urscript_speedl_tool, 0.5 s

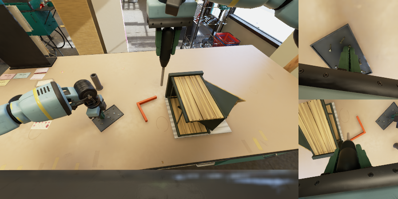R 51 190 344, 0 100 0, -99 0 -13, 36. L -258 554 316, 0 100 0, -7 0 100, 2. Base. Head 0 52. Camera 569, 0 79 62, 100 0 0

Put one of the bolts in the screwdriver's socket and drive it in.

speedl(in_tool([0.006, -0.007, 0.003, 0.00, 0.00, 0.02]), a=5) # right
rq_move(195) # right
speedl(in_tool([-0.004, 0.003, -0.036, 0.00, 0.00, 0.00]), a=5) # left
rq_move(255) # left
set_base([0.000, 0.000, 0.000])
set_head([0.00, 0.00])
